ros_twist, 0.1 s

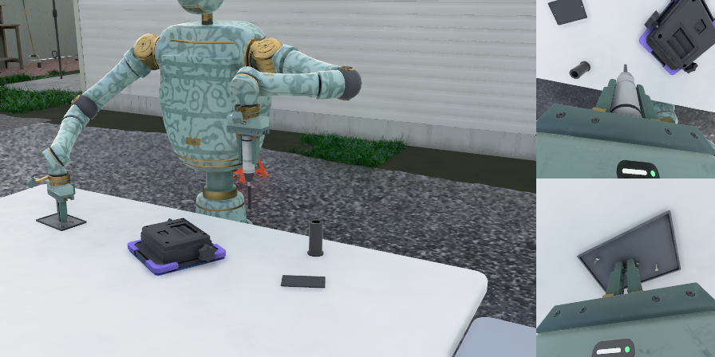R 443 -327 17, 1 0 -100, -35 -94 0, 7. L 349 343 285, 0 0 -100, 0 -100 0, 34. Base. Camera 1791 1244 742, -83 -48 -29, -50 87 -1

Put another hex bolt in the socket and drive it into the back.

right_twist: {linear: {x: 0.000, y: 0.000, z: 0.000}, angular: {x: 0.00, y: 0.00, z: 0.00}}
right_gripper: {position: 0.009}
left_twist: {linear: {x: 0.000, y: 0.000, z: 0.000}, angular: {x: 0.00, y: 0.00, z: 0.00}}
left_gripper: {position: 0.000}
cmd_vel: {linear: {x: 0.000, y: 0.000}, angular: {z: 0.00}}
